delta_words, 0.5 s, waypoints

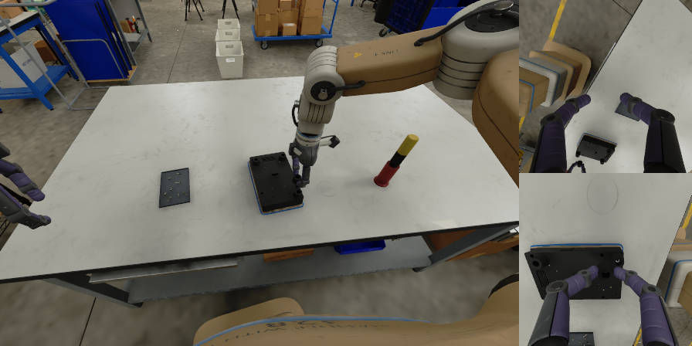R 113 481 384, -2 100 0, 17 0 -99, 20, tips 0 -18 146, 0 19 147. L -370 307 183, 0 100 0, -65 0 76, 44, tips 0 30 146, 0 -30 146. Base. Head -15 50. Camera 584, 0 77 64, 100 0 0

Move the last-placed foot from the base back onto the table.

R right 81 down 17 away 39 ccw 11 close 14t500508497i500489497 L right 1t500501500i500500500 E501500
